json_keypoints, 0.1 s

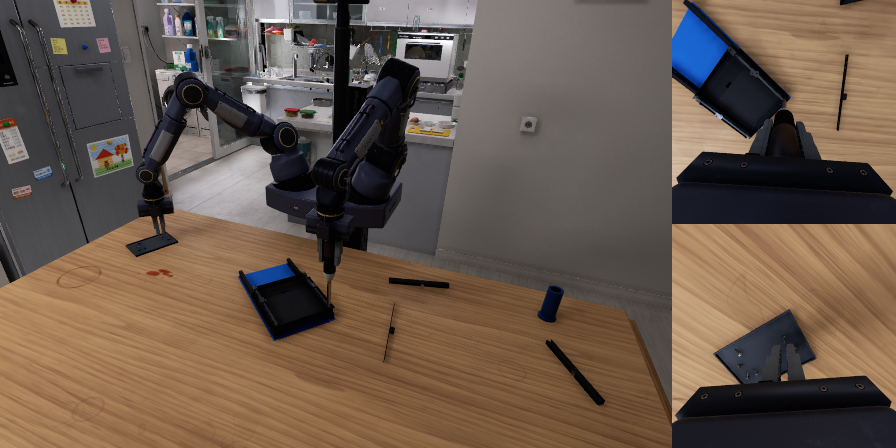R 373 -526 39, 0 0 -100, -67 75 0, 8. L 522 191 194, 0 0 -100, 1 100 0, 32. Base. Camera 1301 503 723, -83 -32 -46, -37 93 3
{"right": {"points": [372.5, -526.5, 159.4, 382.0, -536.5, 39.4, 363.6, -515.9, 39.4]}, "left": {"points": [522.6, 190.9, 314.0, 522.3, 216.9, 194.0, 521.9, 165.0, 194.0]}, "base": [0.0, 0.0, 0.000]}

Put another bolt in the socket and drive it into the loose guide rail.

{"right": {"points": [372.5, -526.6, 159.3, 382.3, -537.1, 39.3, 363.1, -515.6, 39.4]}, "left": {"points": [521.6, 190.4, 312.6, 521.0, 200.5, 192.6, 520.9, 180.4, 192.6]}}
